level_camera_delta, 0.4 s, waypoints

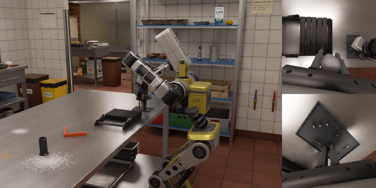R 19 638 2100, 1 100 -1, 84 0 55, 8. L -21 475 1947, -36 90 23, 55 0 83, 34. Base. Camera 653, 0 24 97, 100 1 0

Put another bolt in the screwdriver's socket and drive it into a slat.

R500502500500500500492 L500500500500500499490 B500500500
